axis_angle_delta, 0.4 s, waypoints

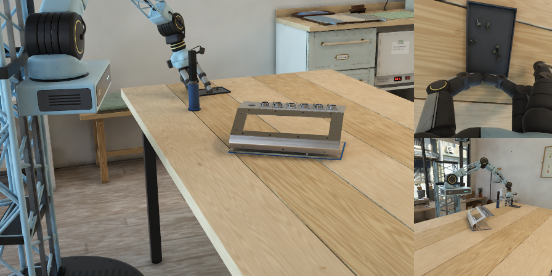R 441 718 12, 28 -2 -96, 33 -94 11, 0, tips 0 -13 158, 30 111 168, 0 9 160, -30 111 168. Camera 409 -1680 579, 3 95 -31, 100 -4 -3

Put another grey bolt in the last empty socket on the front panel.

position: -0.2 -0.2 0.1; rotation: -0.73 0.51 -0.46 0.1; thumb: 0.0 0.1 -0.1; index: 0.0 0.0 -0.1; middle: 0.0 -0.1 -0.1; ring: 0.0 0.1 -0.1
